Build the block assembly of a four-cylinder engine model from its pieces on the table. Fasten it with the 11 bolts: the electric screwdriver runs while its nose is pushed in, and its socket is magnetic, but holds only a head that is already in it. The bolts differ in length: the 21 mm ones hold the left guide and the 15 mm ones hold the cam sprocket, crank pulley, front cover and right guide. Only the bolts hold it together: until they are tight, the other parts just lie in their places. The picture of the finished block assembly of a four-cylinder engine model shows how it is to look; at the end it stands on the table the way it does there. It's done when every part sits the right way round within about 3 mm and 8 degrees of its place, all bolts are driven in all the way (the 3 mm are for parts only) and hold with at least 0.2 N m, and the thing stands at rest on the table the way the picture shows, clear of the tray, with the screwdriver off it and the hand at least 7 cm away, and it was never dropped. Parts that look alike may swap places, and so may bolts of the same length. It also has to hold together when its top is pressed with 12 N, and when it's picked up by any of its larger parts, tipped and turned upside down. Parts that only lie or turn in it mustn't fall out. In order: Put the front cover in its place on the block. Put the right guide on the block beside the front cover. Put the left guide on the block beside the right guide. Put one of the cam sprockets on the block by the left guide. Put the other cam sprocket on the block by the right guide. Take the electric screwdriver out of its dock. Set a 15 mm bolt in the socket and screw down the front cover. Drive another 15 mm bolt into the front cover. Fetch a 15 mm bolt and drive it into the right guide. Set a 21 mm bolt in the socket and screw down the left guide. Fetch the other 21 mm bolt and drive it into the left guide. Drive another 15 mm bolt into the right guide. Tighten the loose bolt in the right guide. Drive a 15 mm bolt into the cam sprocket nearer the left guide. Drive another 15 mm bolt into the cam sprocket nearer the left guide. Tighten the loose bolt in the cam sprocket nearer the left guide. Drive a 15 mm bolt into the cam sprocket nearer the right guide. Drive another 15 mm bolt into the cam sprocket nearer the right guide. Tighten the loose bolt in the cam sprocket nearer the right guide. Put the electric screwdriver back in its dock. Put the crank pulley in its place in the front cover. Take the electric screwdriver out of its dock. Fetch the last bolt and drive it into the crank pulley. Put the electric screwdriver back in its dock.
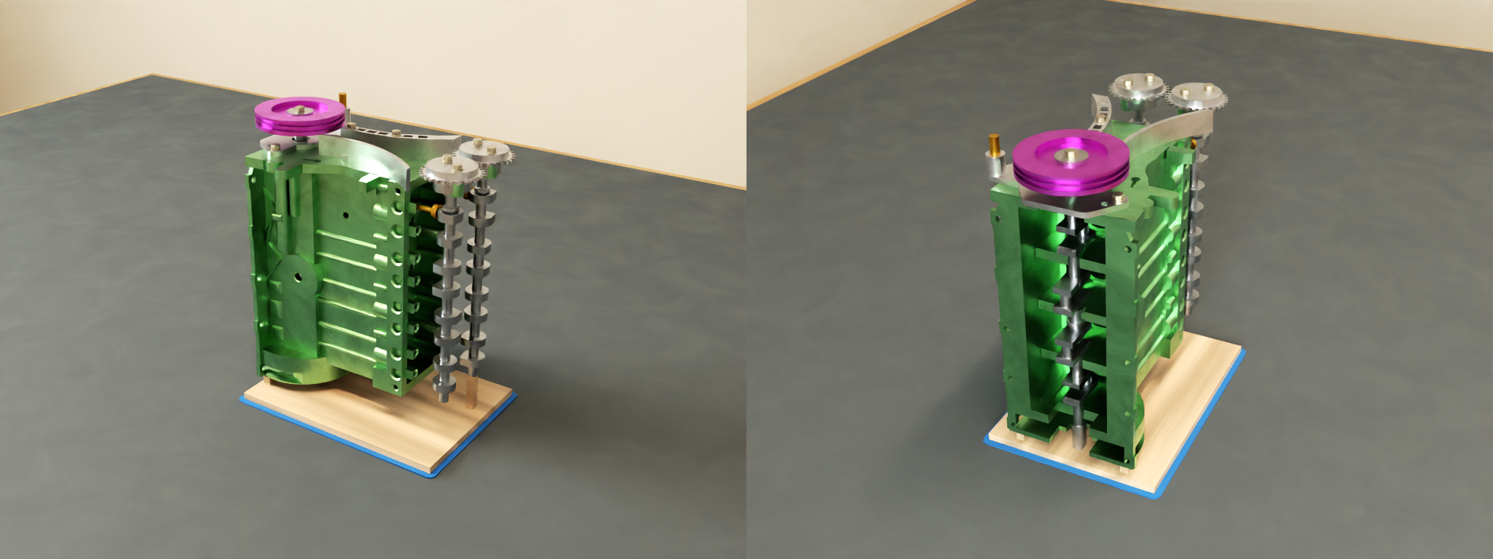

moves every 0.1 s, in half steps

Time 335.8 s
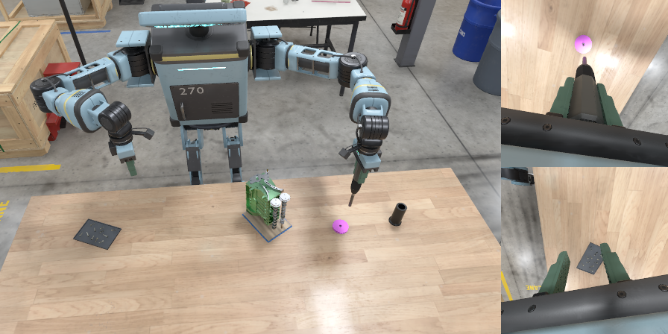C546 R402727464500600499535499406046e336680505 L590732458500600500485500599031e589678535

hold
hold
hold
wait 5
R497502500500498500525
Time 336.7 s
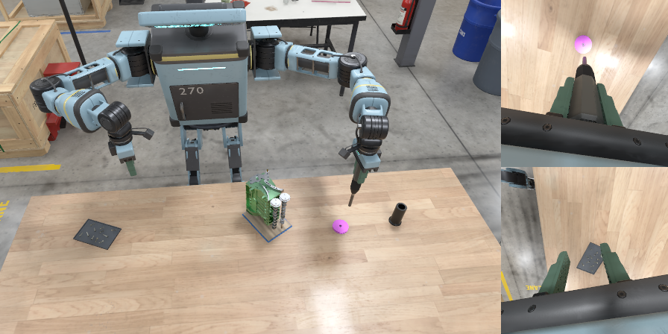C546 R402727464500600499535499406046e336680505 L590732458500600500485500599031e589678535

R491508498500496500500
R480520495500490500500
R464536491500480500500
R449552488500472500500
